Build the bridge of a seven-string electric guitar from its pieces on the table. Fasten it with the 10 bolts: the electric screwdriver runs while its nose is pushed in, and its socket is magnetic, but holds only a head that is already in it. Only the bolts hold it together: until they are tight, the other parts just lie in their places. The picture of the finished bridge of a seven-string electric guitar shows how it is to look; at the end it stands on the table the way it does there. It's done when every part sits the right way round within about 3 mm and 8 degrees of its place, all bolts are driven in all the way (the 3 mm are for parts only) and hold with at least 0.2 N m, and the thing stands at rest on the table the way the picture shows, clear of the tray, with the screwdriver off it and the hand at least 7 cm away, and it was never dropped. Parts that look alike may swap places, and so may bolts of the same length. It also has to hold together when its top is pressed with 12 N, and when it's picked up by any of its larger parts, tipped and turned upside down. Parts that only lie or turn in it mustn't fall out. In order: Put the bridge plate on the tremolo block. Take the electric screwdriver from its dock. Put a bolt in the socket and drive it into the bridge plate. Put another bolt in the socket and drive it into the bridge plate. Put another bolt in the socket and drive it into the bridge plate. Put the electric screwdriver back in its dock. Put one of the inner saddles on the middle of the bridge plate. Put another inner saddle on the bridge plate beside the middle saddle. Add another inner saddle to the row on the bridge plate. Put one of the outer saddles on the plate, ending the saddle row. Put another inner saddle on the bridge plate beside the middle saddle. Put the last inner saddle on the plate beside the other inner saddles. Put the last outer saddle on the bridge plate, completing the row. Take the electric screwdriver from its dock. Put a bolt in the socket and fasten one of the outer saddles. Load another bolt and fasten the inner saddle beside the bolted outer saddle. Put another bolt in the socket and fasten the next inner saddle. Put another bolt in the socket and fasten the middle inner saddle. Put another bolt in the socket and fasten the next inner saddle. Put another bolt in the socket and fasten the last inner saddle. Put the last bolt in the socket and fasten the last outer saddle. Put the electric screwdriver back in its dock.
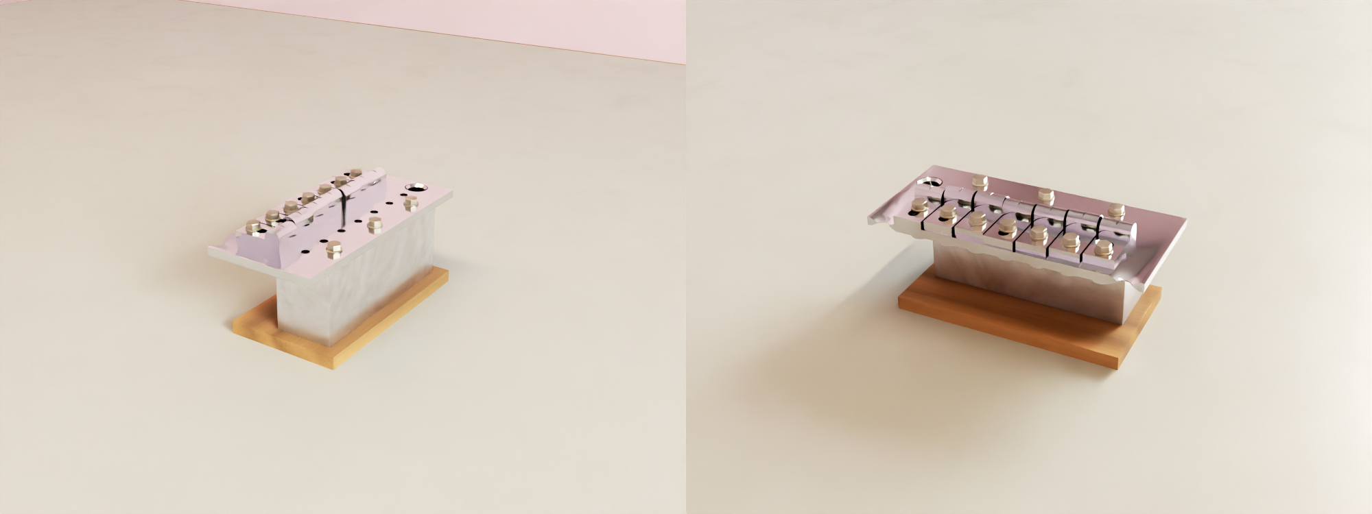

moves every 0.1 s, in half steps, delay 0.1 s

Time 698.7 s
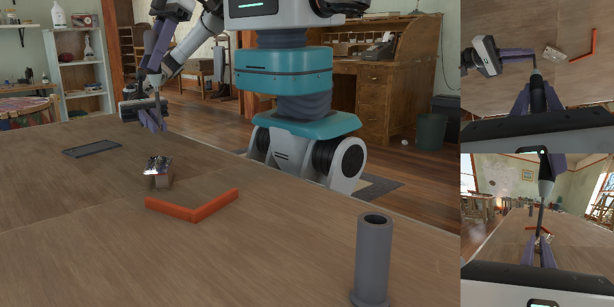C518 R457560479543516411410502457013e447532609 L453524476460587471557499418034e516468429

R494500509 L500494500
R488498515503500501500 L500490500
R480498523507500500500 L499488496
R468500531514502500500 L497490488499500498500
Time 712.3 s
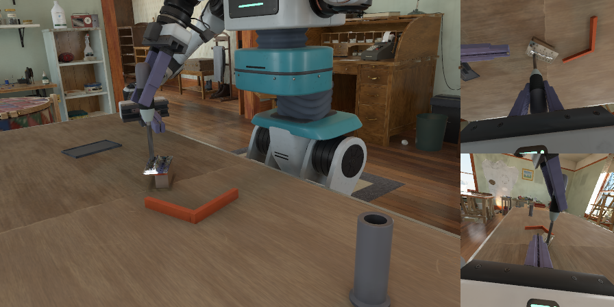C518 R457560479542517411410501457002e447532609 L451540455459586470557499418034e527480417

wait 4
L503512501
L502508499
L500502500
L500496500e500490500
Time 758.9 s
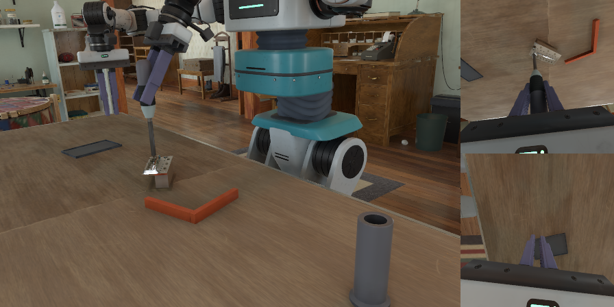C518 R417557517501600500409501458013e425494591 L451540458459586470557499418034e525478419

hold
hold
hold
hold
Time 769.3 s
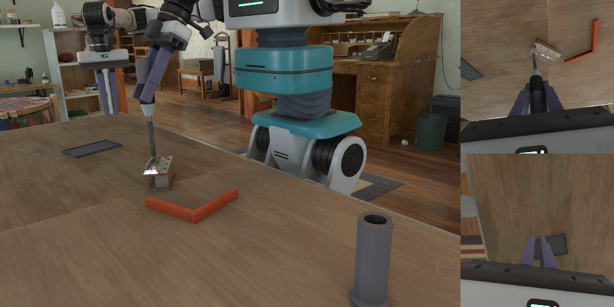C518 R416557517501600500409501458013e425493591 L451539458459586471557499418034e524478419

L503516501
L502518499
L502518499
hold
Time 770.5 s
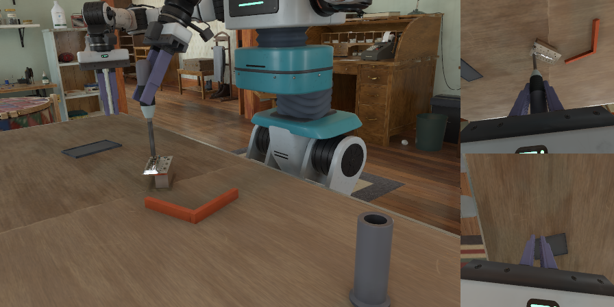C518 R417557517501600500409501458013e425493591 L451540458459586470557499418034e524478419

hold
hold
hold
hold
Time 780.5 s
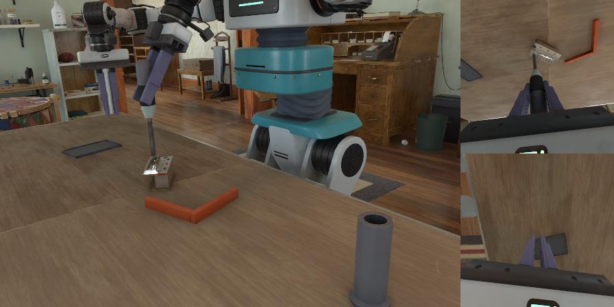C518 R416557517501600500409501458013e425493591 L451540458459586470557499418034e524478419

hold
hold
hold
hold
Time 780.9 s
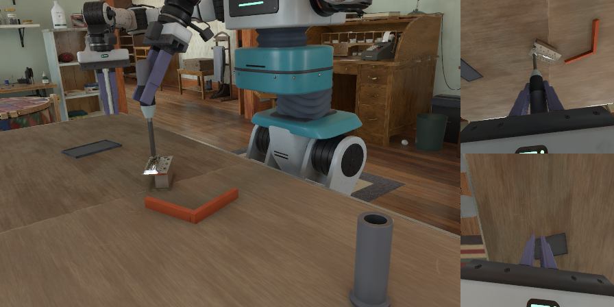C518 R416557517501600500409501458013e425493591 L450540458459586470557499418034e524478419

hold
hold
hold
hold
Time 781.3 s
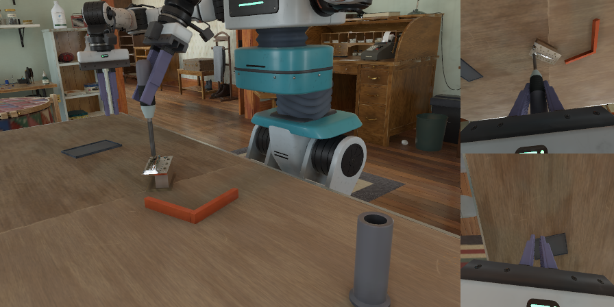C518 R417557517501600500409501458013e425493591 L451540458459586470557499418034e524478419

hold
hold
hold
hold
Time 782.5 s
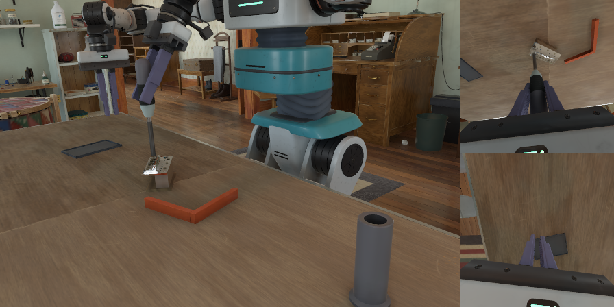C518 R416557517501600500409501458013e425493591 L450539458459587471557499418034e525478418

L501496502
L500494500
L499494498
hold
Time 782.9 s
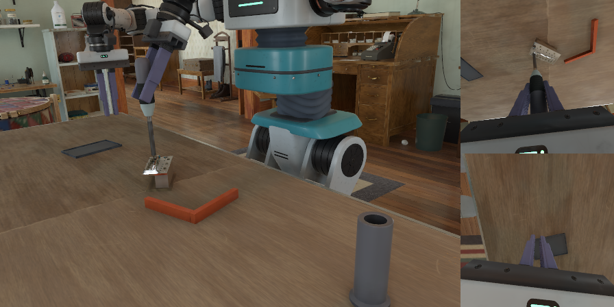C518 R416557517501600500409501458013e425493591 L450538458460587471557499418034e525478419

hold
hold
hold
hold
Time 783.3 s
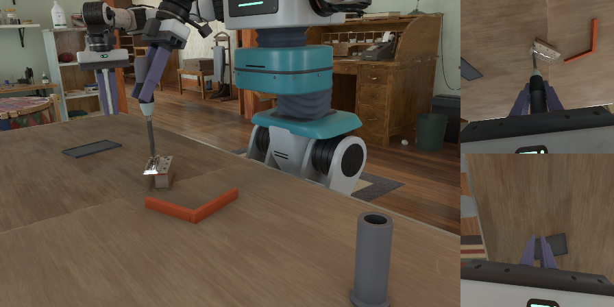C518 R416557517501600500409501458013e425493591 L450538458460587471557499418034e525477418

hold
hold
hold
hold
hold
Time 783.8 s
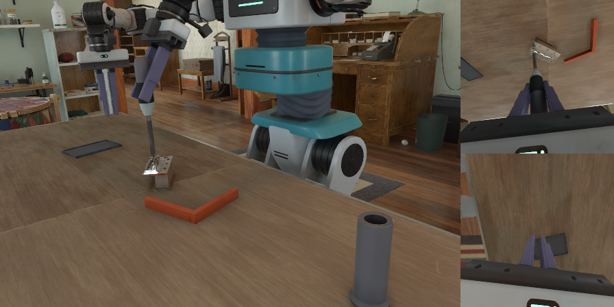C518 R416557517501600500409501458013e425493591 L450538458460587471557499418034e525477418

hold
hold
hold
hold
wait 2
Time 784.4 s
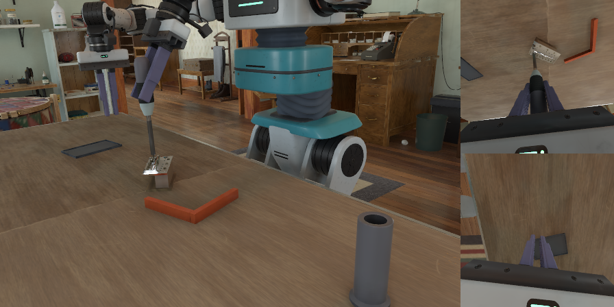C518 R416557517501600500409501458013e425493591 L450538458460587471557499418034e525477418

hold
hold
hold
hold
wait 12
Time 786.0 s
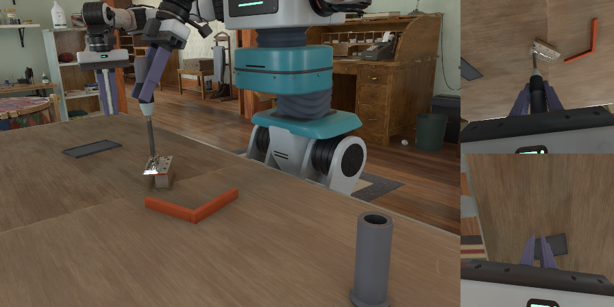C518 R416557517501600500409501458013e425493591 L450538458460587471557499418034e525478418

hold
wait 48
L500498500
hold
L500500500
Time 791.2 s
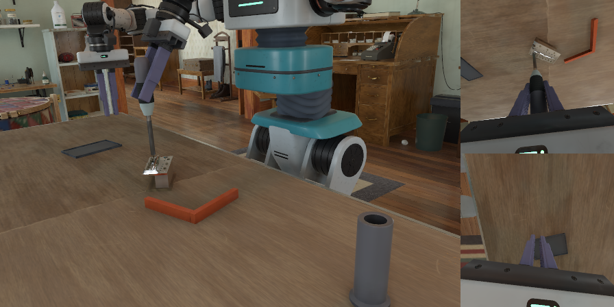C518 R416557517501600500409501458013e425493591 L450538458460587471557499418034e525478418

hold
L500500500
L500500500
L501502502
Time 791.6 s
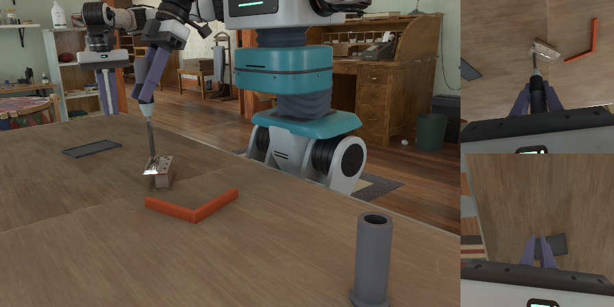C518 R416557517501600500409501458013e425493591 L450539457460587471557499418034e524478419

L501502502
L503504501
L504508502
L504512502
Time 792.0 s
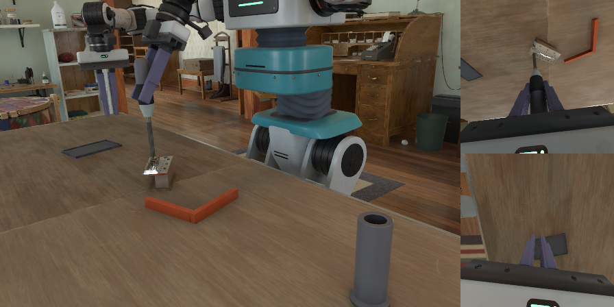C518 R416557517501600500409501458013e425493591 L450539458459587471557499418034e524478418

L504514502
L503514501
L503514501
L503514501
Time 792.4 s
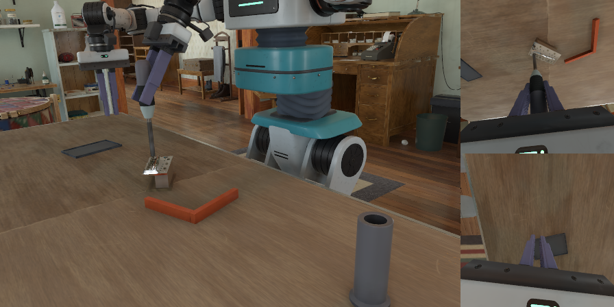C518 R416557517501600500409501458013e425493591 L450540458459586470557499418034e524479418

hold
L504514499
L504516499
hold
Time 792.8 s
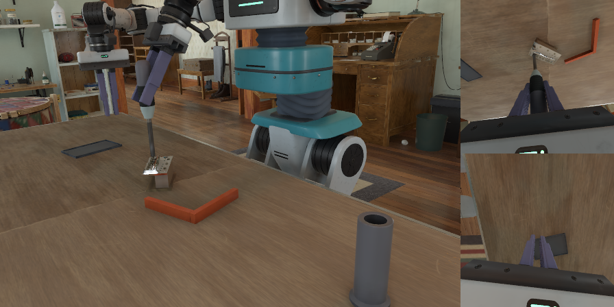C518 R416557517501600500409501458013e425493591 L450540458459586470557499418034e524479418

L503514501
hold
L503514501
L503516501
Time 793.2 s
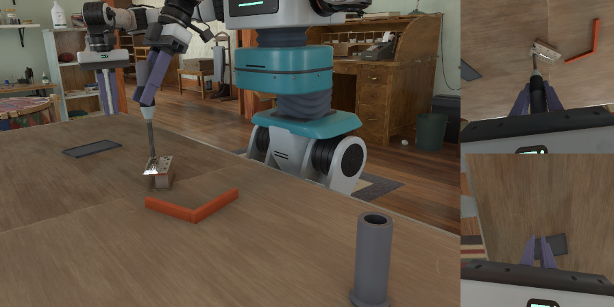C518 R416557517501600500409501458013e425493591 L450540458459586470557499418034e525479418

hold
hold
hold
hold
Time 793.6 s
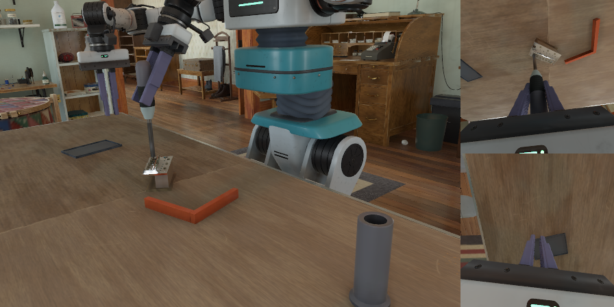C518 R416557517501600500409501458013e425493591 L450540458459586470557499418034e524479418

hold
hold
L502516499
hold
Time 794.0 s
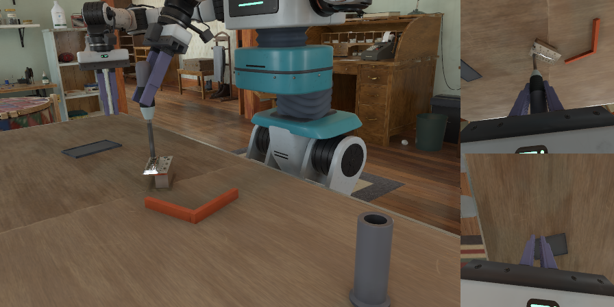C518 R416557517501600500409501458013e425493591 L450540458459586470557499418034e524479418

hold
L504516499
hold
L504516499
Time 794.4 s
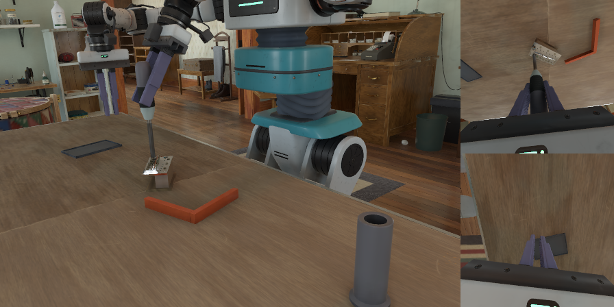C518 R416557517501600500409501458013e425493591 L450540458459586470557499418034e525479418

hold
hold
hold
hold
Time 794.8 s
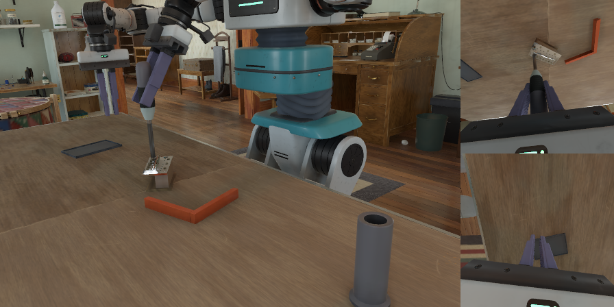C518 R416557517501600500409501458013e425493591 L450541458459586470557499418034e525479418

L504516499
hold
hold
hold
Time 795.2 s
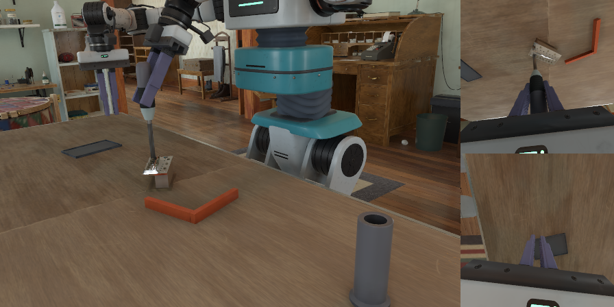C518 R416557517501600500409501458013e425493591 L451541458459586470557499418034e525479418

hold
hold
hold
hold
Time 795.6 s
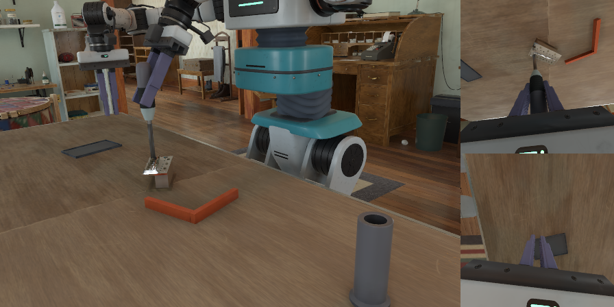C518 R416557517501600500409501458013e425493591 L451541458459586470558499418034e525479418

hold
hold
hold
hold
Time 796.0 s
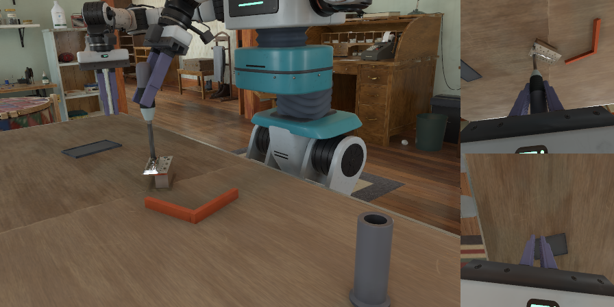C518 R416557517501600500409501458013e425493591 L450541458459586470557499418034e525479418

hold
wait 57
L503512498
L502508499
L502502499e499492503
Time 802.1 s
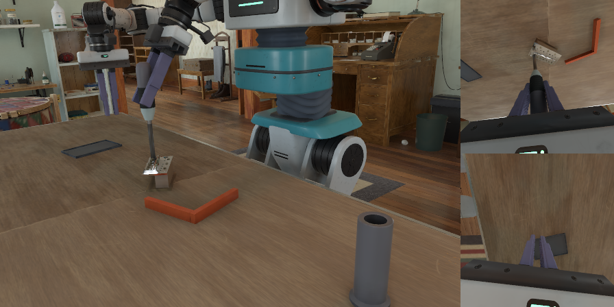C518 R416557517501600500409501458013e425493591 L450541458459586470557499418034e525479418

L499494498
L501488497
L499478496
L499458491498500501500
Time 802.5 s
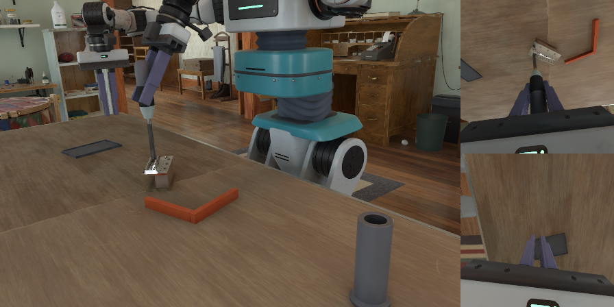C518 R416557517501600500409501458013e425494591 L450539457460587471557499418034e525477418

L501450487
L508450480
L517446472499502503500
L529442464e546472476
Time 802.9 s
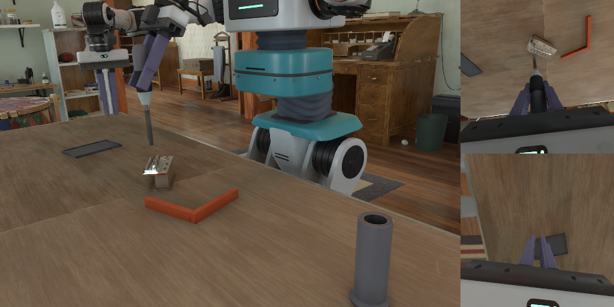C518 R416557517501600500409501458013e425494591 L451530454460587471557499418034e528474417

L539442454500502500500
L547448444499502498500
L550460435499502498500
L553472425500502500500
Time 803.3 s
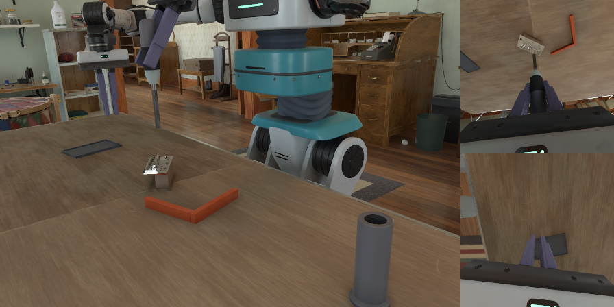C518 R416557517501600500409501458013e425494591 L459518444458586471556499417034e540469411

L557484420500502500500e598508470
L560494421500502500500
L561498422499504498500
L561498422
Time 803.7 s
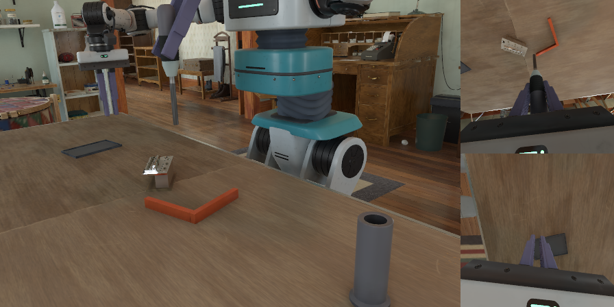C518 R416557517501600500409501458013e425494591 L471514427457586472554500416034e561471404

L559498424500502500500
L560498421500502500500e593516505
L562500417499502498500
L564500416499502498500
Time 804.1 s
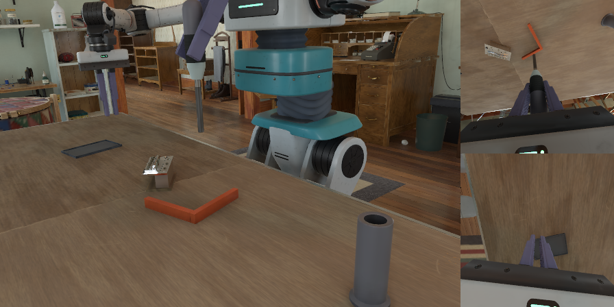C518 R416557517501600500409501458013e425494591 L484514410457586474552499414034e582476404

L564500416
L564498416500502500500
L562498417
L565500417497502499500
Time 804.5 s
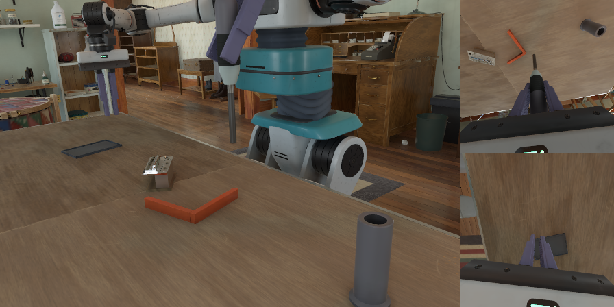C518 R416557517501600500409501458013e425494591 L498515391457587474550499413034e599480408

L565498417497502499500
L564494420500502500500
L565494422500504500500
L564500420
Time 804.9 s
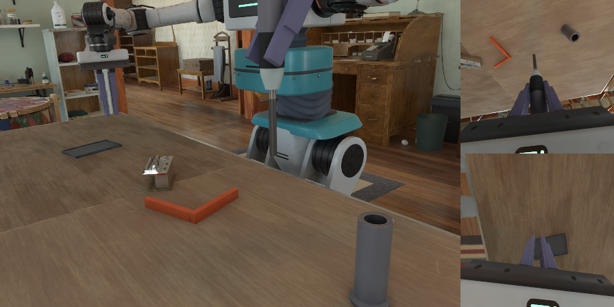C518 R416557517501600500409501458013e425494591 L512514373456586475548499412034e609483412

L560504418497502499500
L559504419
L554504427499502498500
L548508439
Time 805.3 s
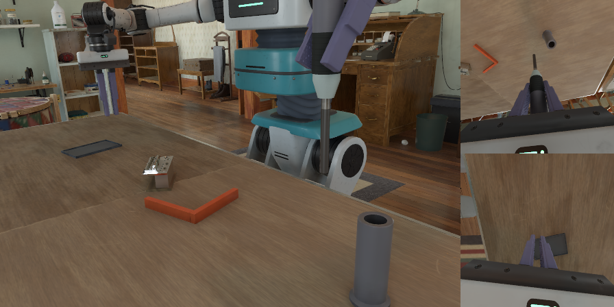C518 R416557517501600500409501458013e425494591 L526515355456586476546499411034e613483414

L537514451
L527516465497500499500
L518514476
L509510489500500500500
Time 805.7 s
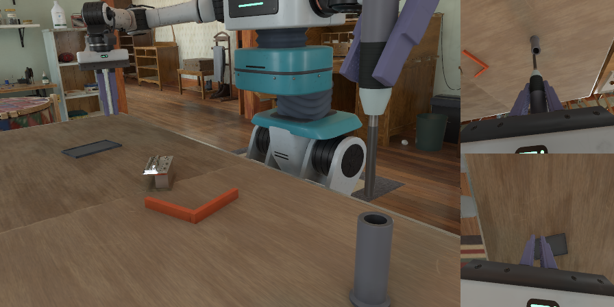C518 R416557517501600500409501458013e425494591 L535519343456586476545498411034e612483414

L503506498
hold
hold
hold
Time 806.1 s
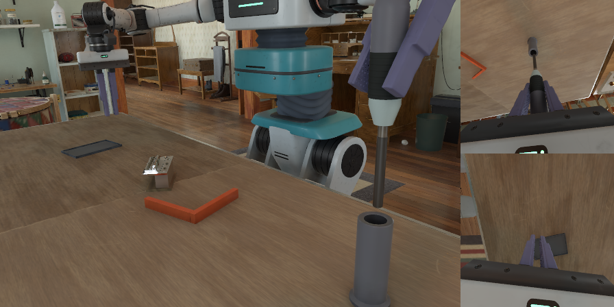C518 R416557517501600500409501458013e425494591 L536520342456587477545499411034e612484414

hold
hold
L500498500500502500500
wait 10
L501500502
L501506502500498500500
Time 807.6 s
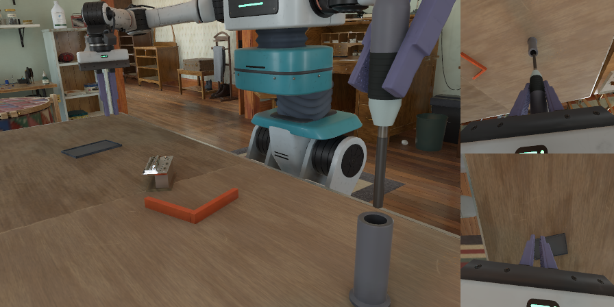C518 R416557517501600500409501458013e425494591 L536520342456587477544499410034e612484414

L501520502
L501534502
L501550502
L501562502501500502500
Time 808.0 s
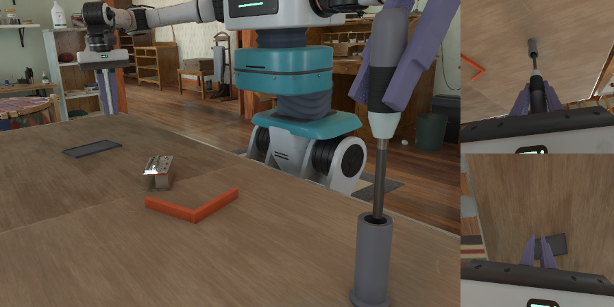C518 R416557517501600500409501458013e425494591 L536525342456587477545499411034e613484415

L501568502
L501566502
L500554500
L500542500
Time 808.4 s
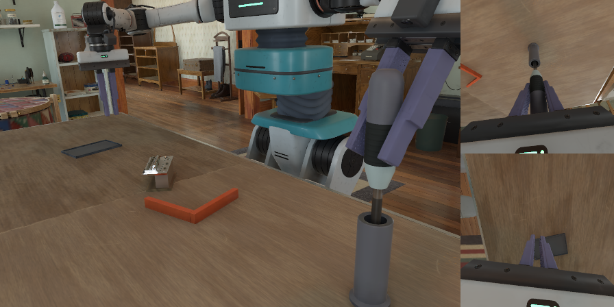C518 R416557517501600500409501458013e425494591 L536540342455586477545499411034e615485416

L500532500
L500526500
L499520503
L499514503
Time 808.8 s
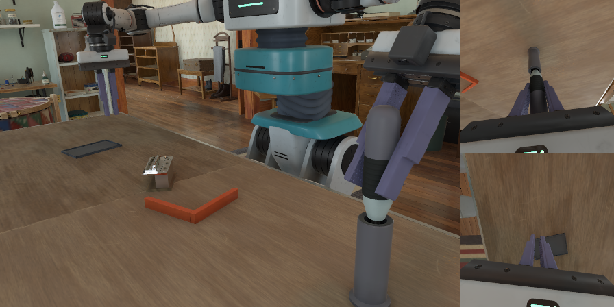C518 R416557517501600500409501458013e425494591 L536549342455586477545499411034e615485416

L501508502
L503504501
hold
hold
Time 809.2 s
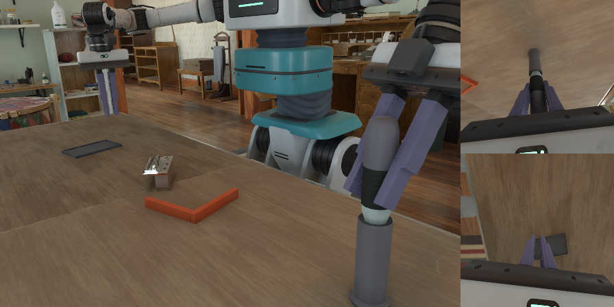C518 R416557517501600500409501458013e425494591 L536551343455586477545500411034e615485416

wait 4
L500502500499500498540
L500502500499500498540
L502502499500500500540
L502502499500500500540
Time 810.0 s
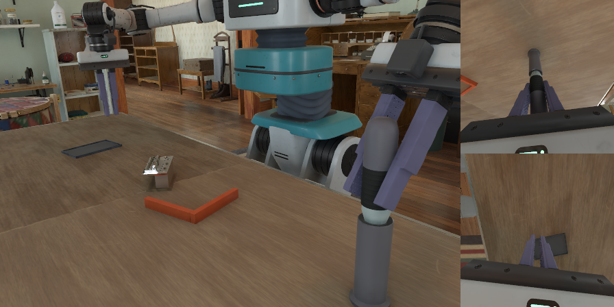C518 R416557517501600500409501458013e425494591 L536551343455586477545499411040e615485416

L500502500500500500529
L498500501
hold
hold
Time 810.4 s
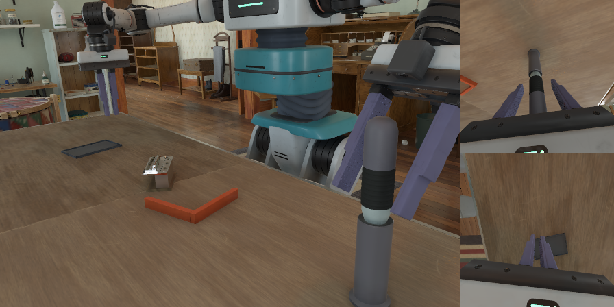C518 R416557517501600500409501458013e425494591 L536551343455586477545499411074e615485416

hold
hold
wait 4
L503496501
L507490503
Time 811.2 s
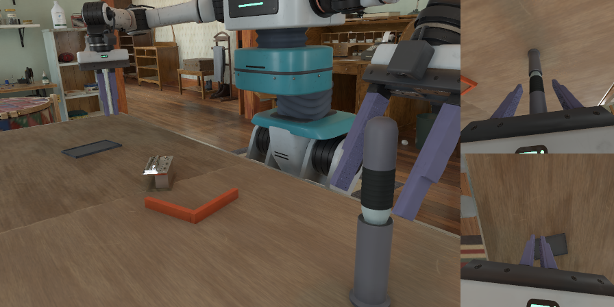C518 R416557517501600500409501458013e425494591 L536551343455586477545499411080e615485416

L513478505
L519464511
L525452515
L531442518
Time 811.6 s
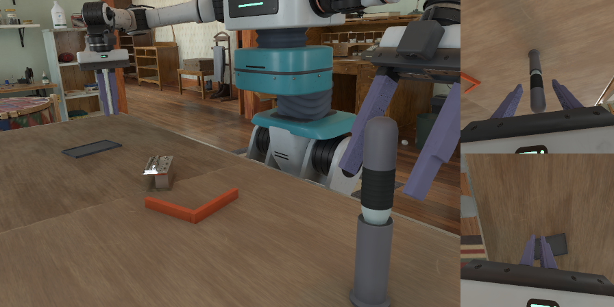C518 R416557517501600500409501458013e425494591 L540543345455586477545499411080e619484419

L536436517
L537434519
L535436520e520504518
L535438515
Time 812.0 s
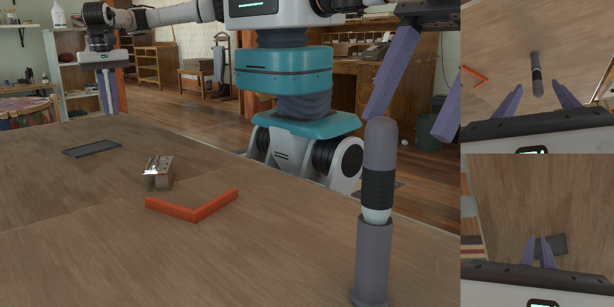C518 R416558517501600500409501458013e425494591 L548529349455586476545499411080e625483423

L531442513
L527446511
L519458511
L513472508
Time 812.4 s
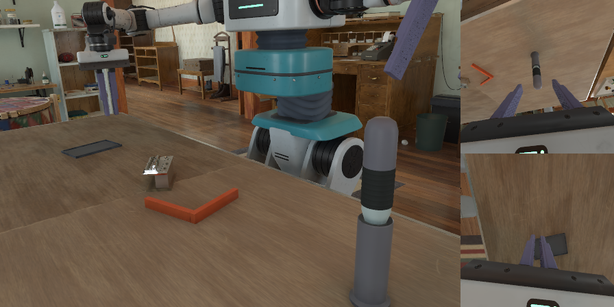C518 R416557517501600500409501458013e425494591 L554517352455586476545499411080e627483425

L507484503
hold
L500500500
hold
